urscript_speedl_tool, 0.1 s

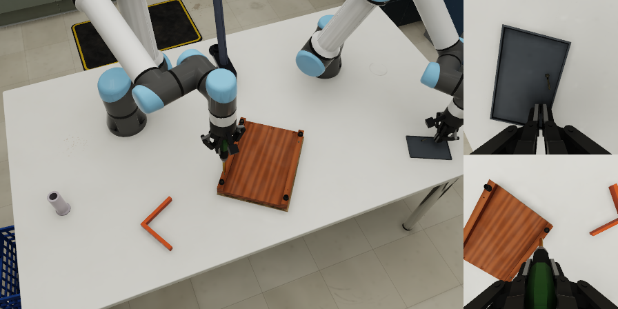R -24 1012 697, 0 100 2, -94 1 -35, 28. L 757 1194 866, -1 100 -1, -16 0 99, 4. Camera 1228, 0 83 55, 100 0 0

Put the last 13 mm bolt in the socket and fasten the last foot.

speedl(in_tool([0.000, 0.000, 0.000, 0.00, 0.00, 0.00]), a=5) # right
rq_move(255) # right
speedl(in_tool([0.008, -0.021, 0.000, 0.00, 0.00, 0.00]), a=5) # left
rq_move(240) # left
